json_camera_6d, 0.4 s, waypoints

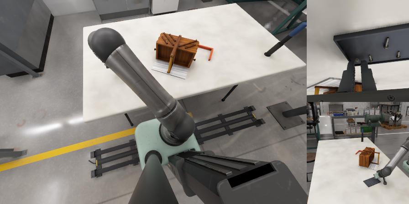R -171 -286 781, 61 4 79, -43 -83 37, 10. Base. Camera 622, 0 -40 -91
{"arm": {"position": [-0.171, -0.286, 0.781], "rotation": [-0.671, 0.560, 0.486, -0.426, -0.828, 0.365], "gripper": 0.010}, "base": [0.000, 0.000, 0.000]}

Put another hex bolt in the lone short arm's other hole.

{"arm": {"position": [-0.172, -0.288, 0.782], "rotation": [-0.669, 0.564, 0.483, -0.432, -0.825, 0.365], "gripper": 0.010}, "base": [0.000, 0.000, 0.000]}
